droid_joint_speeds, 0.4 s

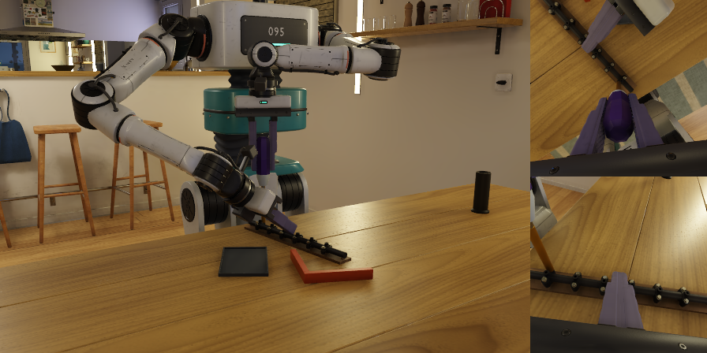R joints 41 52 -74 91 -61 52 -92, 371 -104 38, -13 79 -60, 99 17 1, 0. L joints 79 -8 -91 103 -101 93 86, 261 -108 164, 0 0 -100, -42 -91 0, 32. Torso joints 407. Base. Camera 1261 -707 379, -84 51 -20, 52 86 0

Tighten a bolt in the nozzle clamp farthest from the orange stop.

[0.00, 0.00, 0.00, 0.00, 0.00, 0.00, 0.00, 1.00, 0.00, 0.00, 0.00, 0.00, 0.00, 0.00, 0.00, 1.00, 0.000, 0.000, 0.000, 0.000]
